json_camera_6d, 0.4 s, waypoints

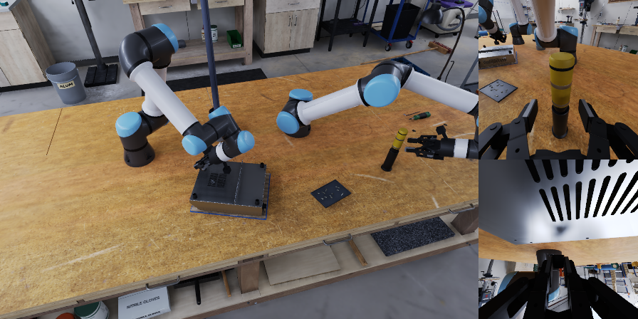R -171 19 1272, -70 31 64, -33 65 -68, 17. L 733 -62 1252, -81 -11 58, 52 -60 61, 62. Camera 999, -2 -73 -69
{"right": {"position": [-0.171, 0.019, 1.272], "rotation": [0.630, 0.691, 0.353, -0.331, 0.651, -0.683], "gripper": 0.017}, "left": {"position": [0.733, -0.062, 1.252], "rotation": [-0.278, -0.796, -0.538, 0.520, -0.595, 0.612], "gripper": 0.062}}

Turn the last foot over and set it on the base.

{"right": {"position": [-0.154, -0.013, 1.296], "rotation": [0.542, 0.583, 0.605, 0.090, 0.676, -0.732], "gripper": 0.012}, "left": {"position": [0.733, -0.062, 1.252], "rotation": [-0.279, -0.796, -0.537, 0.520, -0.596, 0.612], "gripper": 0.062}}
